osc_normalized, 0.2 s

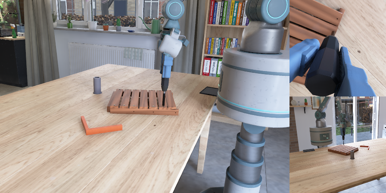R 363 206 181, 3 2 -100, -49 87 0, 29. Base. Camera 65 1122 405, 37 -87 -32, -92 -40 3

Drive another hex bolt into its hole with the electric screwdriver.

[0.000, 0.000, 0.000, 0.000, 0.000, 0.000, 1.00, 0.000, 0.000, 0.000]
